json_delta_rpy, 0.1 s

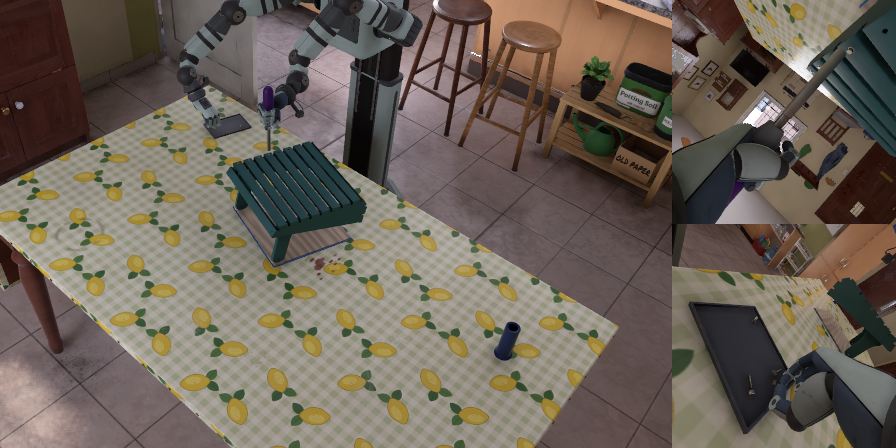R 549 -230 16, 0 0 -100, -3 100 0, 0, tips 15 34 90, 16 45 91, 5 37 53, -8 36 47. L 687 205 314, 64 76 -9, -75 65 8, 0, tips 29 -52 87, 17 -30 59, 5 -29 58, -8 -26 54. Base. Camera 1823 1338 1449, -58 -44 -69, -65 75 7

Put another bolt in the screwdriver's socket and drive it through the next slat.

{"right": {"position": {"x": -0.1, "y": 0.4, "z": 5.8}, "rotation": {"roll": 0.3, "pitch": 0.1, "yaw": -0.5}, "grip": 0.01, "thumb": {"thumb_x": 0.5, "thumb_y": 4.5, "thumb_z": -3.0}, "index": {"index_x": 0.8, "index_y": -4.1, "index_z": -3.0}}, "left": {"position": {"x": -0.4, "y": -0.3, "z": 5.3}, "rotation": {"roll": -0.4, "pitch": -0.5, "yaw": -0.5}}}
